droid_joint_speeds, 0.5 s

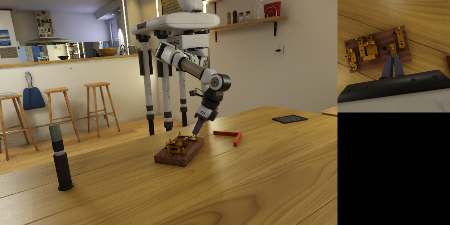R joints 67 106 -115 84 -81 94 158, 658 -347 76, -39 -26 -89, -55 84 0, 6. Torso joints 593. Base. Camera 1423 -922 399, -84 49 -24, 52 85 -7

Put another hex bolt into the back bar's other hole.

[-0.01, -0.03, -0.02, -0.01, -0.01, -0.02, 0.02, 0.88, 0.000, 0.000, 0.000, 0.000]
